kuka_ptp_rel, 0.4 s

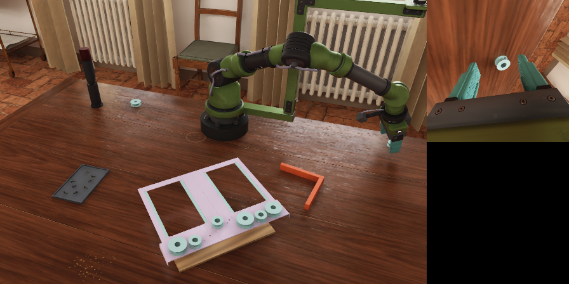R joints -57 58 49 81 -38 54 -25, -56 540 798, -38 16 -91, -87 -40 29, 68. Camera 1028 359 1478, -76 -30 -58, -35 93 -1

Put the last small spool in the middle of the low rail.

PTP_REL {A1 0.08, A2 1.15, A3 -0.92, A4 -1.71, A5 7.03, A6 0.19, A7 19.39}
GRIP(63.2)
